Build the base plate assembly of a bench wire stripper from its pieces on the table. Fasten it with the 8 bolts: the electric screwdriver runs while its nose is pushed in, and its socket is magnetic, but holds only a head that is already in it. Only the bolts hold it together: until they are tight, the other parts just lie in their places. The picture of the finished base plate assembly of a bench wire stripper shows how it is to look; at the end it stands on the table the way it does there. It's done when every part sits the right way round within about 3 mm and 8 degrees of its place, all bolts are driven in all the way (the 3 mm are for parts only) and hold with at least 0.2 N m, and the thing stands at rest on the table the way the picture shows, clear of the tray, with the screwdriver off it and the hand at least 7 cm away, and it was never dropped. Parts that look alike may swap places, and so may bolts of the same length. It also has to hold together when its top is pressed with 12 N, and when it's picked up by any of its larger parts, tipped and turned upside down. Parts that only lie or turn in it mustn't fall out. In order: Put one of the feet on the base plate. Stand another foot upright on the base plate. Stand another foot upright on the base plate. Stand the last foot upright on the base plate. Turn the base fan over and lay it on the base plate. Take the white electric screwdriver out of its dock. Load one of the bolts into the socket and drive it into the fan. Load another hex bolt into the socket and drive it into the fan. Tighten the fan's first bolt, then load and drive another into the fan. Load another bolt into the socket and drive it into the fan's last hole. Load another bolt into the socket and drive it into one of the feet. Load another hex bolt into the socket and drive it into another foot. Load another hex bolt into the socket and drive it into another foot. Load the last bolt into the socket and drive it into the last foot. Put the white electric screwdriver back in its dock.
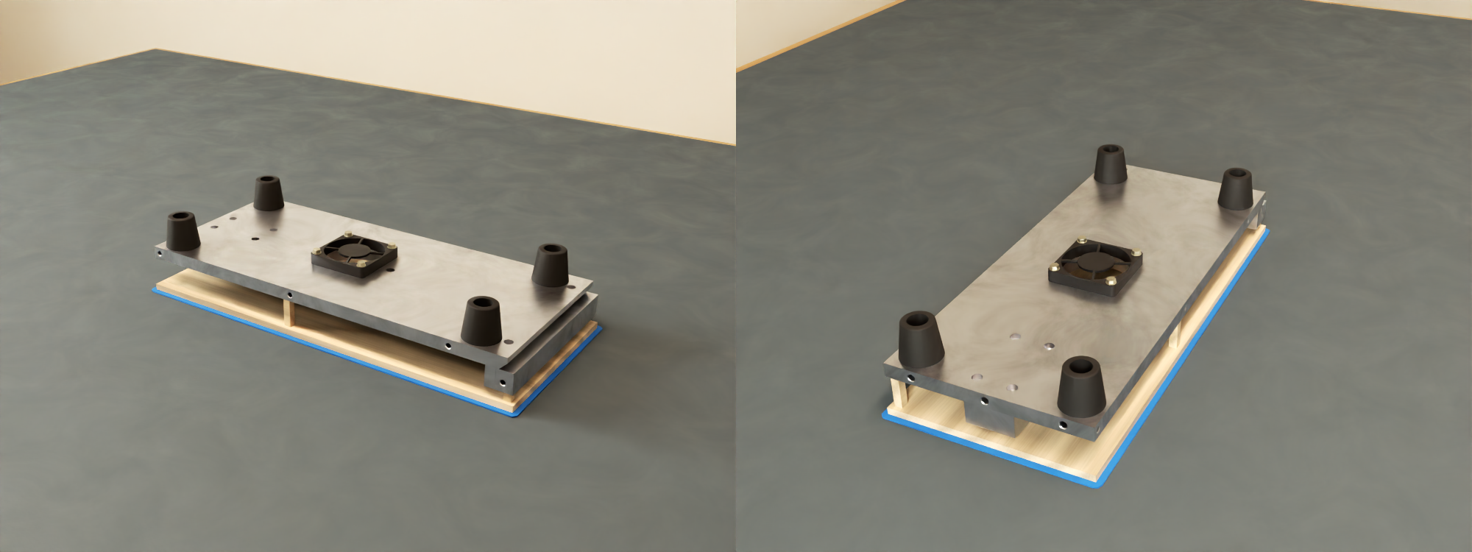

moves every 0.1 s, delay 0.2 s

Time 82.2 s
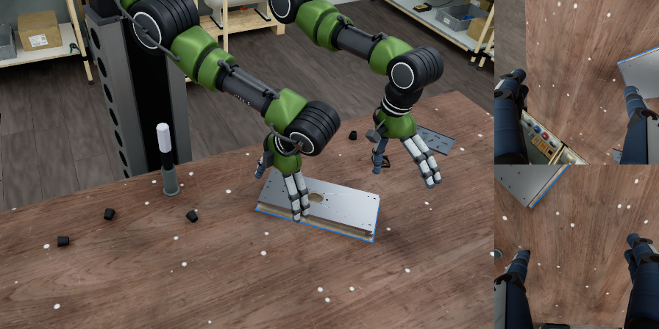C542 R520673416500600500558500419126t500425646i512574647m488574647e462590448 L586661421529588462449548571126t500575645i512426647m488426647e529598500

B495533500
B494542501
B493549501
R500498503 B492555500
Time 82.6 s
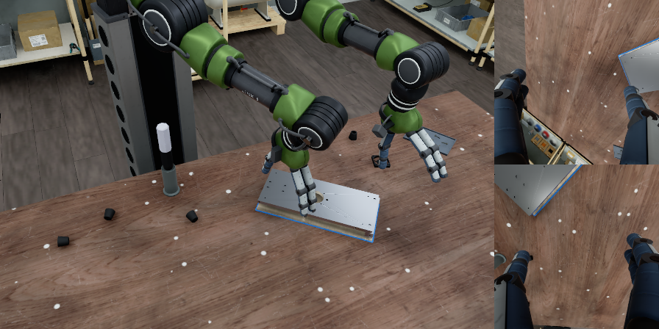C542 R528673424500600501558500419126t500425646i512574647m488574647e472590457 L593661428529588462449548571126t500575645i512426647m488426647e538598510

L499499501 B491558500
B491560500
B491561501
B491560501
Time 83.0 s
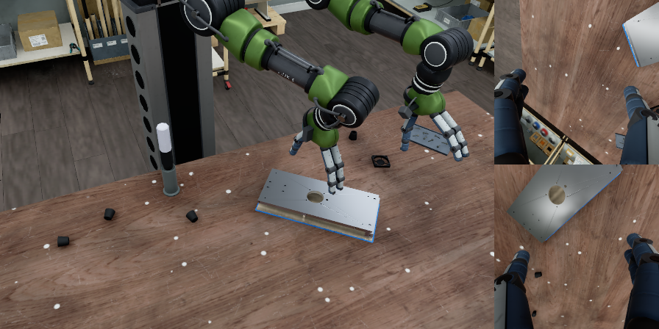C542 R546673441500600500559500419126t500425646i512574647m488574647e489590475 L612661446529588462448548571126t500575645i512426647m488426647e556598528

B492558501
B493553500
B493547500
B494540501
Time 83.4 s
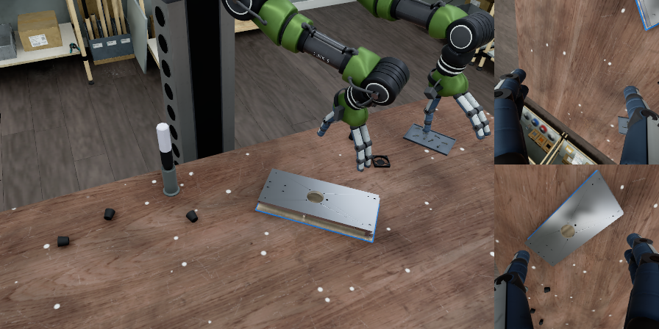C542 R565673460499600500559500419126t500425646i512574647m488574647e508590492 L631661465529588462448548571126t500575645i512426647m488426647e574598545

B495532501
B497522500
B498512500
hold
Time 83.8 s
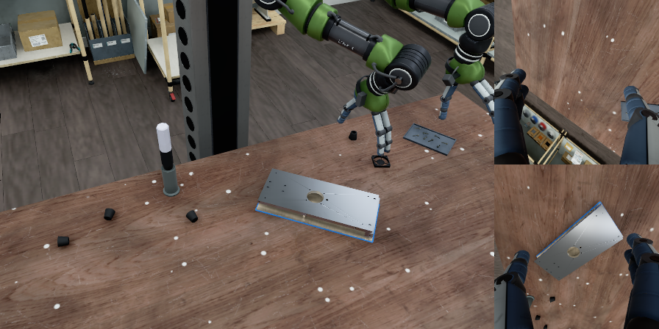C542 R577673472499600500559500419126t500425646i512574647m488574647e518590503 L642661477529588462448548571126t500575645i512426647m488426647e585598555

hold
hold
hold
hold
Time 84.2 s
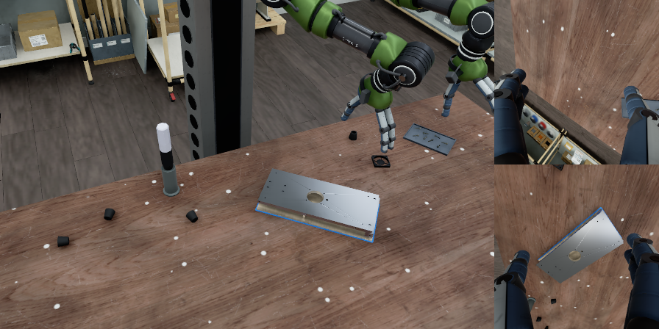C542 R577673472500600500559500419126t500425646i512574647m488574647e519590503 L643661477529588462448548571126t500575645i512426647m488426647e585598556

hold
hold
hold
hold
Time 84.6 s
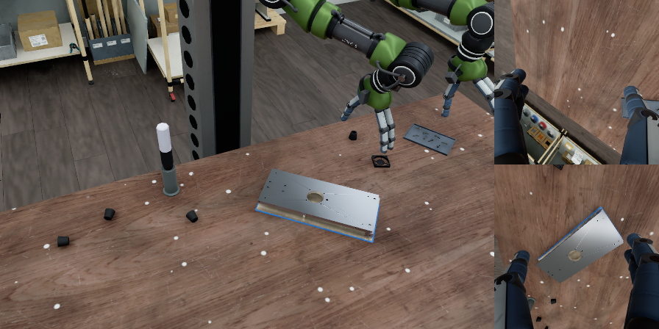C542 R578673473500600500559500419126t500425646i512574647m488574647e519590503 L644661478529588462448548571126t500575645i512426647m488426647e585598556

hold
hold
hold
hold
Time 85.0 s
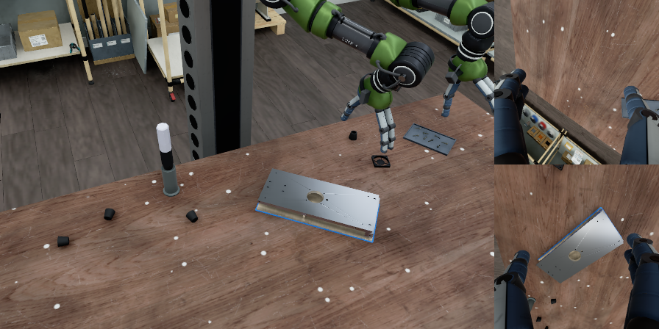C542 R578673472500600500559500419126t500425646i512574647m488574647e519590503 L643661478529588462448548571126t500575645i512426647m488426647e585598556

hold
hold
hold
hold
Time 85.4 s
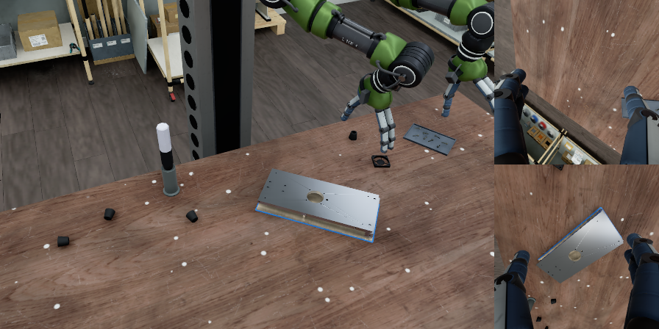C542 R578673472500600500559500419126t500425646i512574647m488574647e519590503 L643661478529588462448548571126t500575645i512426647m488426647e585598556

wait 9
R498501501e503498498 L499501501
R498507501e503504498 L499507501e502505497
R498515501e503512498 L499515501e502514497
R498523501e502521498 L499524501e502523498
R499530501e502529498 L499531500e502530498
R499536501e502535498 L498536500e501536498
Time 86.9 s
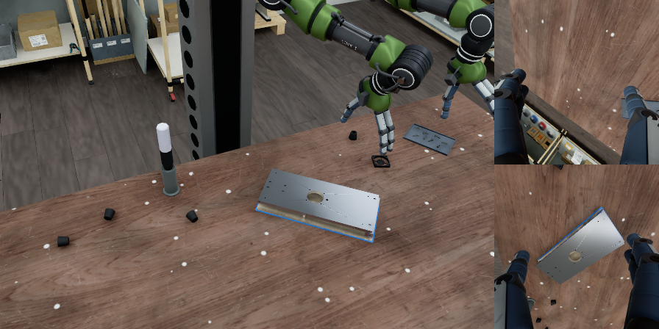C542 R577676473500600500559500419126t500425646i512574647m488574647e519594503 L643664478529588462448548571126t500575645i512426647m488426647e585603556

R498539501e502539498 L498539501e501540498
R498540501e503542497 L498540501e502544497
R499539500e503544497 L499539501e502546497
R499536500e504544497 L499535500e503545496
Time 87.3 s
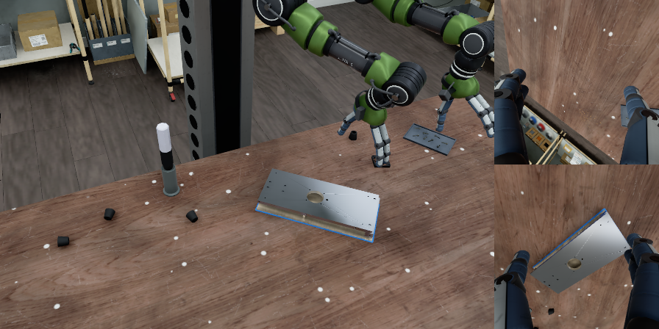C542 R577688473501600499559499419126t500425646i512574647m488574647e518605504 L643677478529587461448548571126t500575645i512426647m488426647e585613557

R500531500e504541496 L499530500e503543496
R500523500e505535496 L500522500e503538496
R501514500e505526496 L500513500e503529496
Re505517496 Le503519496
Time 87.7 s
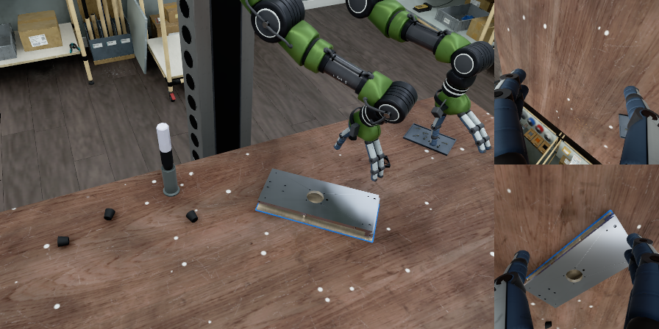C542 R577700473502600499559498419126t500425646i512574647m488574647e518615504 L643689478529587461448549570126t500575645i512426647m488426647e585623557

R499501500
hold
hold
hold
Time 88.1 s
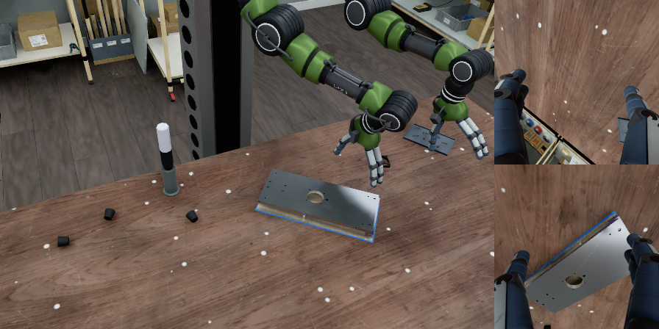C542 R578703472500600500559500419126t500425646i512574647m488574647e519621503 L643691478529588462448548571126t500575645i512426647m488426647e585629556

hold
hold
hold
hold
hold
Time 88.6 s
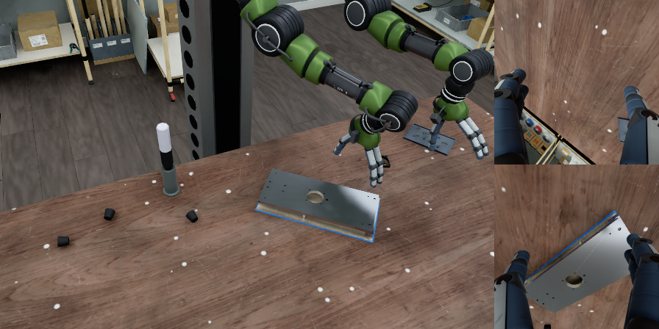C542 R577703472500600500559500419126t500425646i512574647m488574647e519620503 L643691478529588462448548571126t500575645i512426647m488426647e585629556

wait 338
R502501506499502499500t500508500i500492500m500492500 L498500505500495501500
R509505515496506499500t500512500i500488500m500488500 L499502514500487504500
R516510527494512498500t500511500i500489500m500489500 L499505524500477507500
R521514539492517497500t500510499i500490499m500490499 L499508532500470510500
R522515547493521496500t500511500i500489500m500489500 L498510536500466511500
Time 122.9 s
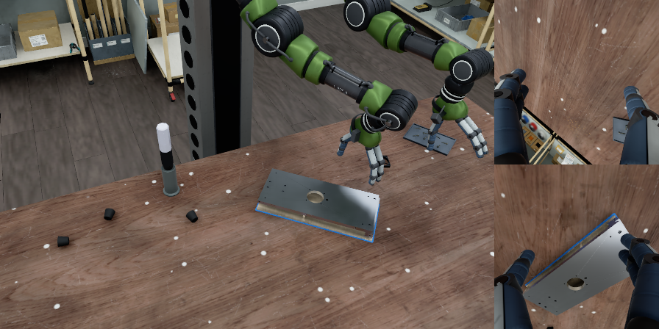C542 R580705476500600497554497416109t500436646i512562647m488562647e518622506 L643692481530589465438546564126t500575645i512426647m488426647e585630558

R520514552494523495500t500511500i500489500m500489500 L498511538501464512500
R517512554496524496500t500512500i500488500m500488500 L497510539501463512500
R514510556498524496500t500511500i500489500m500489500 L498510540501463512500
R511508558500524497500t500511500i500489500m500489500 L498510540500463512500
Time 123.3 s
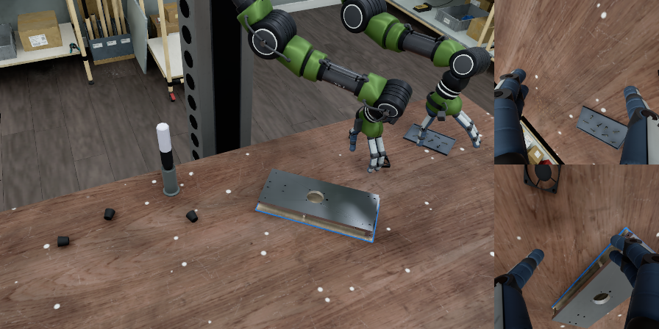C542 R587710492503599488531488406083t500449646i512549647m488549647e515631517 L643696494530593478413536533126t500575645i512426647m488426647e585635565

R508507559502523497500t500511500i500488500m500488500 L498510539500463512500
R505504559504522498500t500512500i500488500m500488500 L498510539500463512500
R502503559506522499500t500504499i500497499m500497499 L499510538501463512500
R499501559508521499500t500515497i500489498m500489498 L500509538501464512500
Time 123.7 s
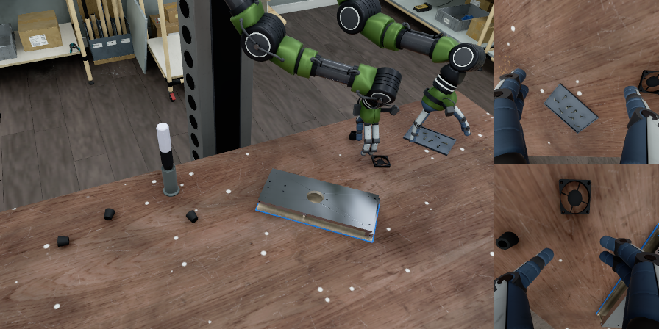C542 R591712512502599489504488401055t500463646i512535647m488535647e509637526 L642699507524597490403523492126t500575645i512426647m488426647e584640574

R497500558509520500500t500525492i500480495m500480495 L499510539501464512500
R495503549508516500500t500528490i500477494m500477494 L499509540500463512500
R496509534506511500500t500492503i500505502m500505502 L499510541500463512500
R497511520503506500500i500513504m500513504 L500509537500466511500
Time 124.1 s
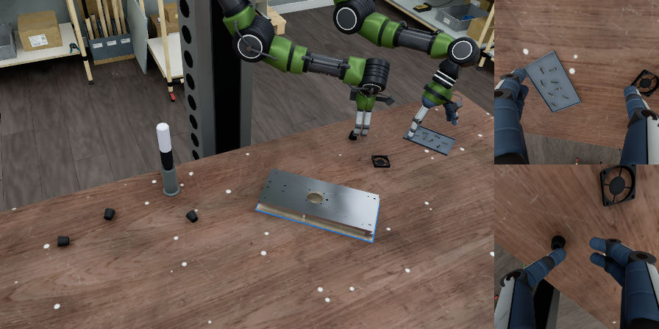C542 R590713531500600497481497402013t500487639i512517643m488517643e503642533 L642703520512599498413510452126t500575645i512426647m488426647e582643582

R498508508 L500508531500471509500
L500505521501480506500
L499502512501489503500
hold
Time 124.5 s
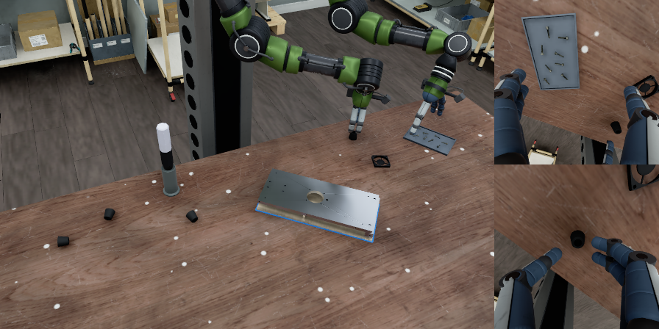C542 R590716536499600499476499403041t500470646i512529646m488529646e502642534 L642706530502600500432501426126t500575645i512426647m488426647e580646588

hold
hold
R499499501
hold
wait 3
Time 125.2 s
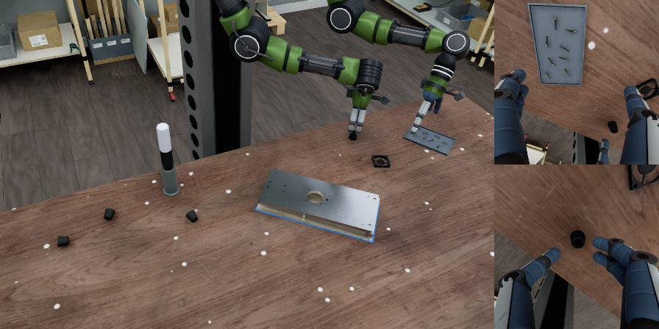C542 R590716536500600500476499403043t500469646i512530647m488530647e502642534 L642706532500600501437501422126t500575645i512426647m488426647e579646590

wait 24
R500504500
R501511500
R501516501
R501517501
R500515501
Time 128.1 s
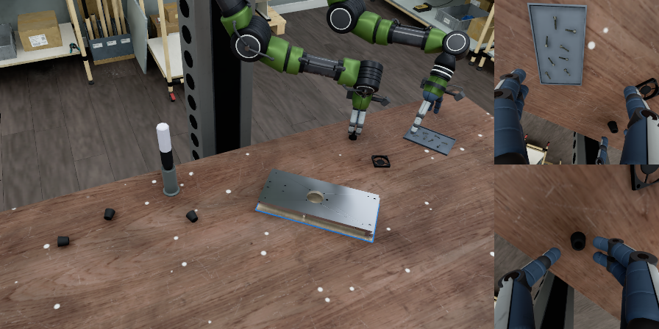C542 R590719536500600500476499403043t500469646i512530647m488530647e504642534 L642706532500600501437501422126t500575645i512426647m488426647e579646590

R499512500
R499507500
hold
hold
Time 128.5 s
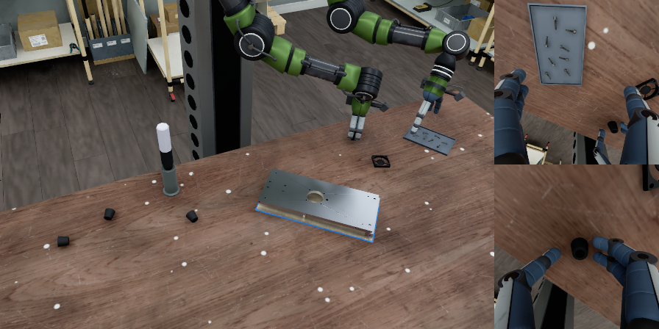C542 R591724536499600500476499403043t500469646i512530647m488530647e505641534 L642706532500600501437501422126t500575645i512426647m488426647e579646590

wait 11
Rt500505500i500496500m500496500
Ri500495500m500495500
Rt500506500i500495500m500495500
Rt500506500i500495500m500495500
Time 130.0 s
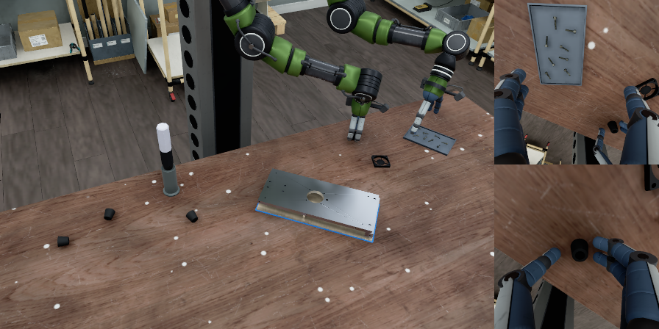C542 R591724536500600500476499403039t500472646i512528647m488528647e506641534 L642706532500600501437501422126t500575645i512426647m488426647e579646590

Rt500506500i500495500m500495500
Rt500506500i500495500m500495500
Rt500506500i500495500m500495500
Rt500506500i500495500m500495500
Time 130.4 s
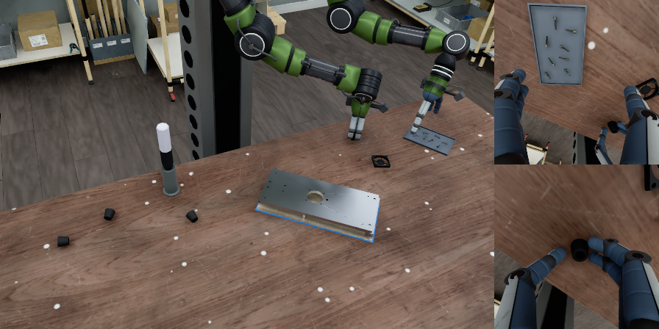C542 R591724536500600500476499403026t500479646i512522647m488522647e506641534 L642706532500600501437501422126t500575645i512426647m488426647e579646590

Rt500506500i500495500m500495500
Rt500506500i500495500m500495500
Rt500502499i500499500m500499500
Rt500505497i500497498m500496498
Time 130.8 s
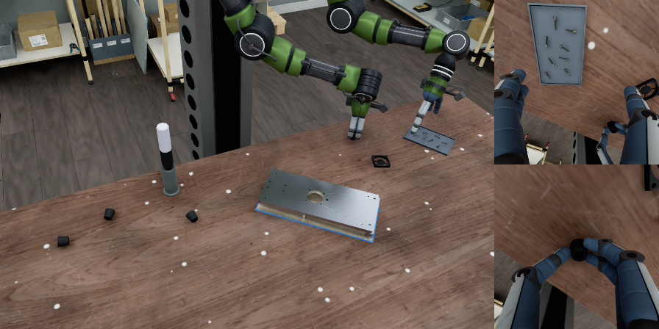C542 R591724536500600500476499403015t500485647i512517647m488518647e506640534 L642706532500600501437501422126t500575645i512426647m488426647e579646590

Rt500509495i500494497m500493497
Rt500512495i500491497m500491497
Rt500511496m500491497
Rt500510496
hold
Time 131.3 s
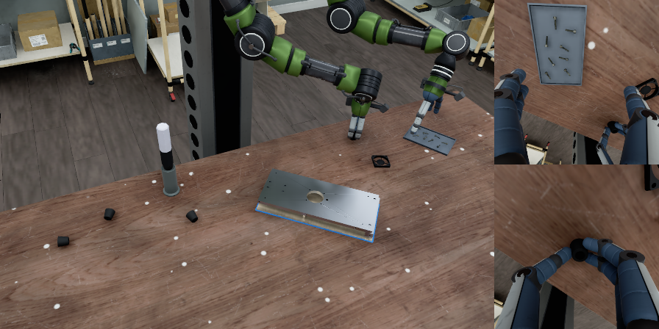C542 R591724536500600500476499403014t500486645i512517646m488517647e506641534 L642706532500600501437501422126t500575645i512426647m488426647e579646590

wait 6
Rt500509497
hold
hold
hold
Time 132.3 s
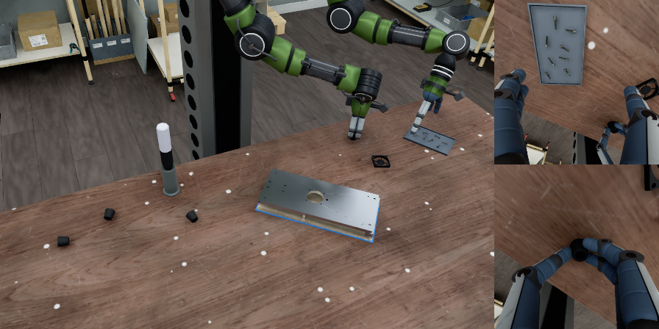C542 R591724536500600500476499403014t500486645i512516646m488517647e506641534 L642706532500600501437501422126t500575645i512426647m488426647e579646590

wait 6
Ri500492497
R499491500
R499482500
R498475493500503500500
R497474484500508500500
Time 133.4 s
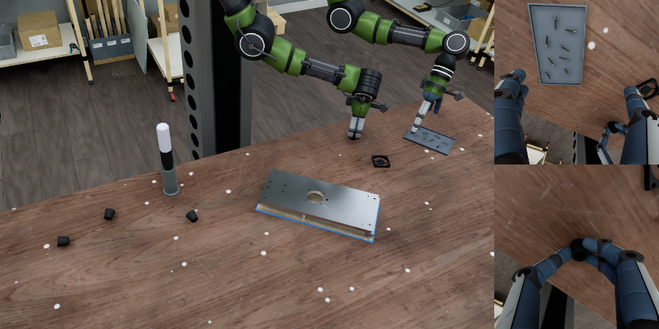C542 R591723536500600500476499403014t500486645i512516646m488517647e505641534 L642706532500600501437501422126t500575645i512426647m488426647e579646590

R496479469501515500500
R495485455501521500500
R493489445500525500500
R492492440500527500500
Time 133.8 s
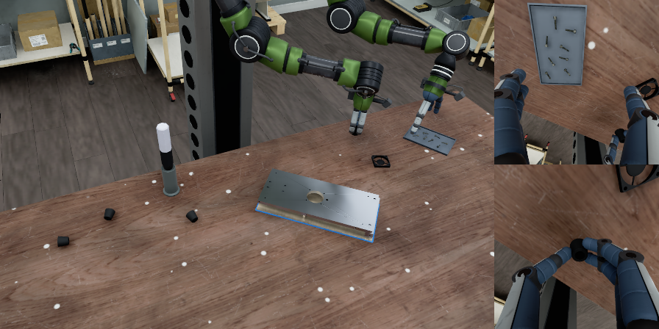C542 R590715530500600500465500406014t500486645i512516646m488517647e501643532 L642706532500600501437501422126t500575645i512426647m488426647e579646590

R490493438499528500500
R490493437499528500500
R490493437499528500500
R490493437500528500500
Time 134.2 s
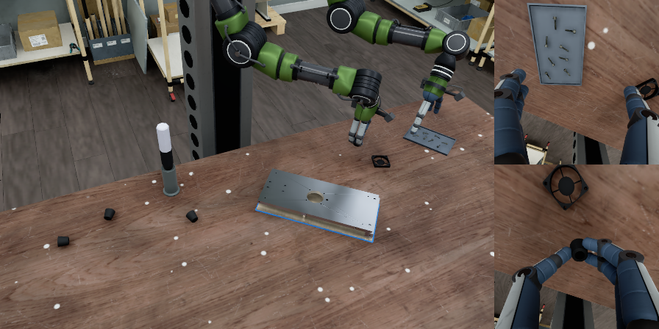C542 R588712509499600501438500421014t500486645i512516646m488517647e498644526 L642706532500600501437501422126t500575645i512426647m488426647e579646590

R490493436500528500500
R490493436499528500500
R491493437499528500500
R492492437499528500500
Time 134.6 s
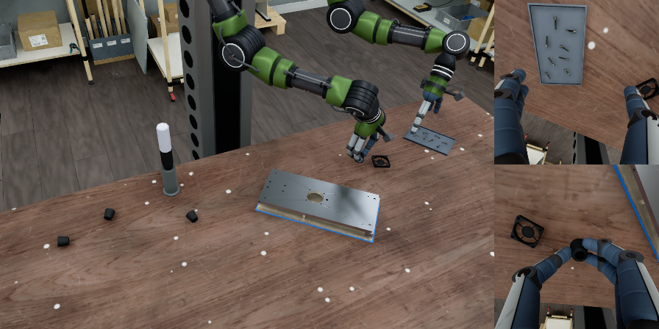C542 R586710488499600501416500445014t500486645i512516646m488517647e497642520 L642706532500600501437501422126t500575645i512426647m488426647e579646590

R492492437499528499500
R491492437499528500500
R490492438499528500500
R490491439499528500500
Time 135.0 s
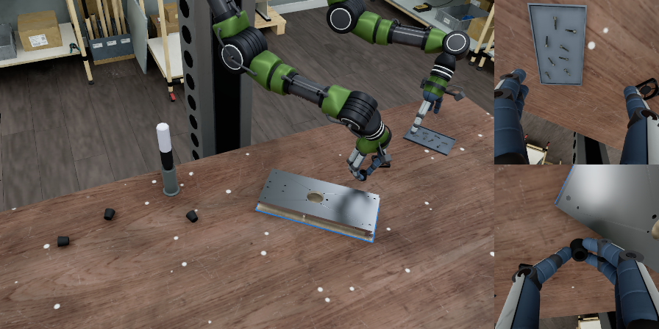C542 R584708466500600501403500475013t500486645i512516646m488517647e498639512 L642706532500600501437501422126t500575645i512426647m488426647e579646590

R490492440499528500500
R490492442499527500500
R491500453499521500500
R493508468499514500500
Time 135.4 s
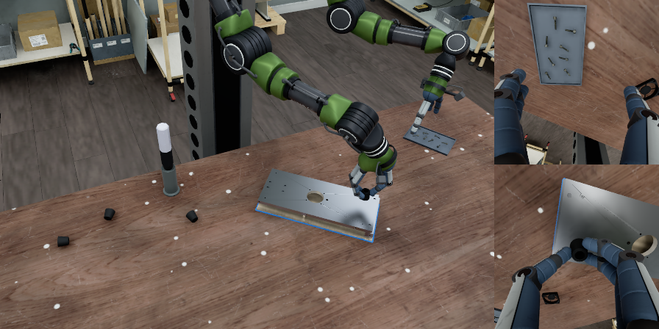C542 R581706446499600501400499508013t500486645i512516646m488517647e501634503 L642706532500600501437501422126t500575645i512426647m488426647e579646590

R495510484499508500500
R497506493
Rm500491497
hold
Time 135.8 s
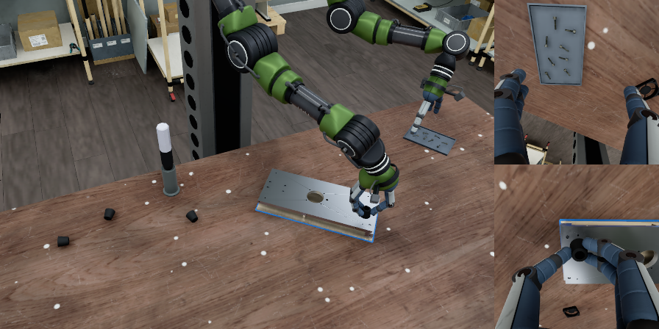C542 R579708435499600501403499524013t500486645i512516646m488517646e503629498 L642706532500600501437501422126t500575645i512426647m488426647e579646590

hold
hold
hold
hold
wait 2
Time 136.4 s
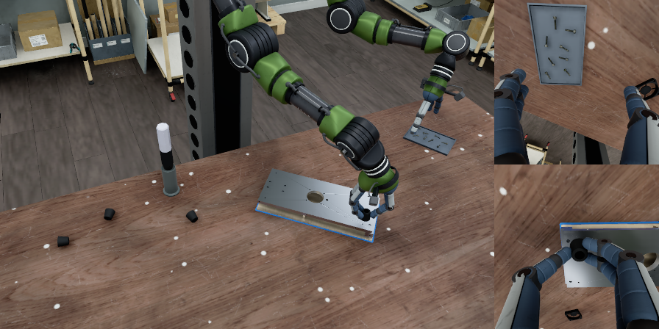C542 R579708435499600500403499525013t500486645i512516646m488517646e503629498 L642706532500600501437501422126t500575645i512426647m488426647e579646590

hold
Rt500509497
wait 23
R499502500
R499508499501500500500
R499512498502500501500
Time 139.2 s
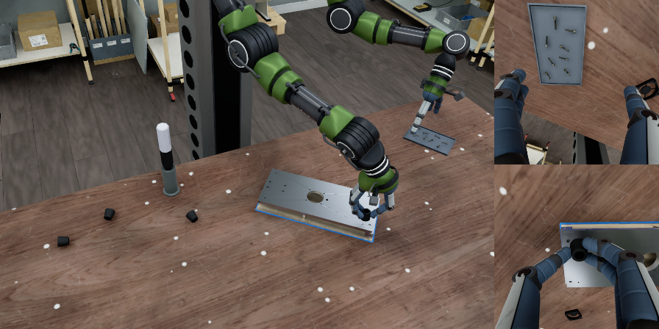C542 R579708435499600500403499525013t500486645i512516646m488516646e503629498 L642706532500600501437501422126t500575645i512426647m488426647e579646590

R498512498
R498509499
R498506500m500491496
R498504501 L499499501
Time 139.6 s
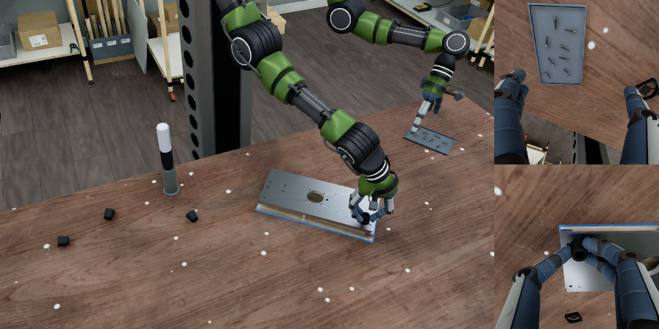C542 R579712434498600502403498525013t500486645i512516646m488516646e506625495 L642706532500600501437501422126t500575645i512426647m488426647e579646590

R498503501
hold
Rm500492497
hold
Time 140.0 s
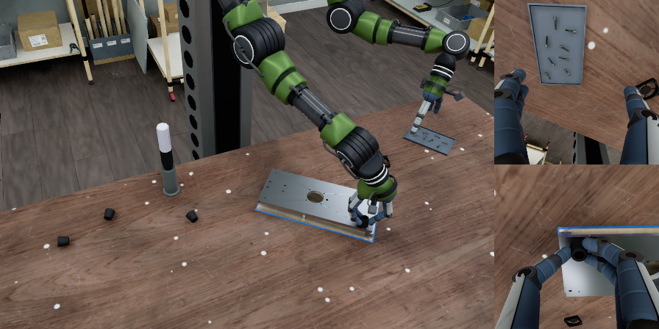C542 R579714434498600502403498525013t500486645i512516646m488516646e507624494 L642706532500600501437501422126t500575645i512426647m488426647e579646590

hold
hold
hold
hold
hold
hold
hold
hold
hold
hold
hold
hold
hold
hold
hold
hold
Ri500492497
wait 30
Rm500492498
Rt500510496
hold
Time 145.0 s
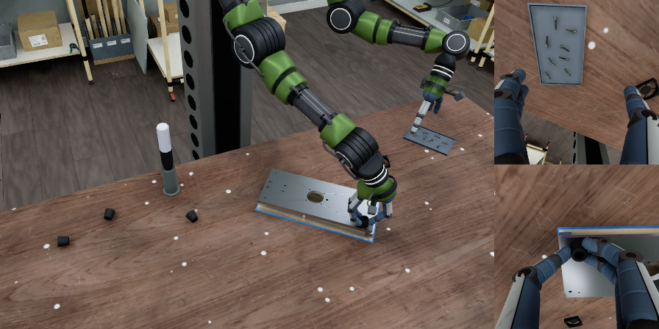C542 R579714434498600502403498525013t500486645i512516646m488516646e507624494 L642706532500600501437501422126t500575645i512426647m488426647e579646590

hold
Rm500492497
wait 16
Rt500508497i500493497m500493497
Rt500503499i500497499m500497499
Rt500499500i500501500m500501500
Rt500498500i500502500m500502500
Rt500497500i500503500m500503500
Rt500496500i500504500m500504500
Rt500488500i500511500m500510500
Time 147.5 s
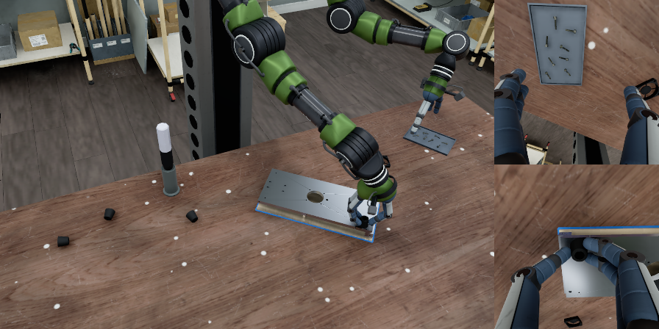C542 R579714434498600502403498525018t500483645i512518646m488519646e507624494 L642706532500600501437501422126t500575645i512426647m488426647e579646590

R499499501t500487500i500511500m500510500
hold
hold
R498498501
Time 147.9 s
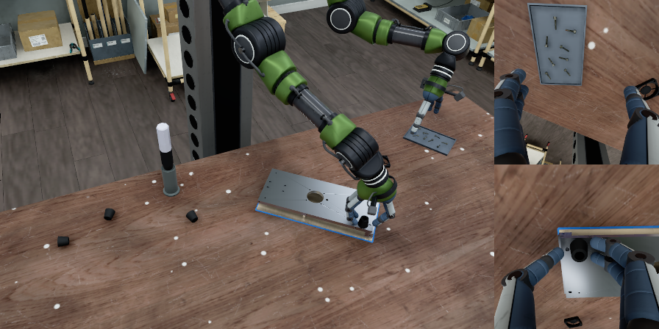C542 R579715434498600502403498525041t500471646i512529646m488528646e507624494 L642706532500600501437501422126t500575645i512426647m488426647e579646590

R498490501t500499500
R497479501
R492472500
R483472500501502500500
